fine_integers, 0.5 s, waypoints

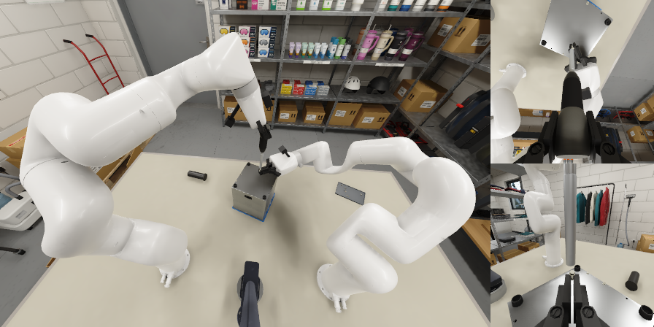R 406 -23 1012, -50 87 -3, 87 50 0, 3. L 394 -5 1236, 6 -42 -91, 99 14 0, 34. Camera -81 9 1568, 68 8 -73, 11 -99 0
40620,-2267,101217,-8337,-14419,-8045,250,39417,-496,123625,18255,21003,-4025,3365

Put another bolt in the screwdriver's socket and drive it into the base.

40628,-2274,101227,-8333,-14423,-8045,338,39148,-454,122307,18255,20996,-4017,1977
